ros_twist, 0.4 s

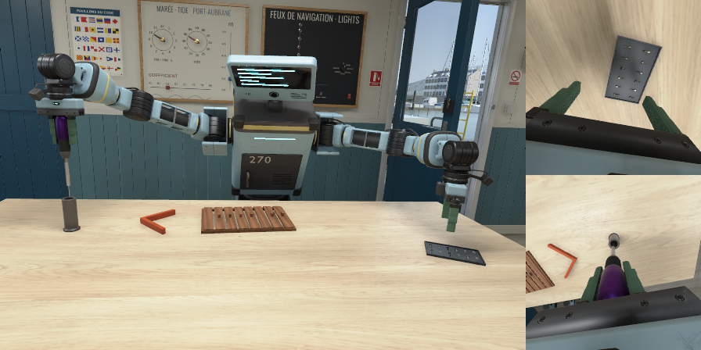R 499 -673 1041, -1 0 -100, -1 -100 0, 34. L 652 470 848, 0 1 -100, 89 -46 0, 110. Base. Camera 1539 -194 1194, -97 11 -23, 10 99 4

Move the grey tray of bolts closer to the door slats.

right_twist: {linear: {x: 0.000, y: 0.000, z: 0.000}, angular: {x: 0.00, y: 0.00, z: 0.00}}
right_gripper: {position: 0.000}
left_twist: {linear: {x: 0.000, y: 0.000, z: 0.000}, angular: {x: 0.00, y: 0.00, z: 0.00}}
left_gripper: {position: 0.110}
cmd_vel: {linear: {x: 0.016, y: 0.001}, angular: {z: 0.000}}
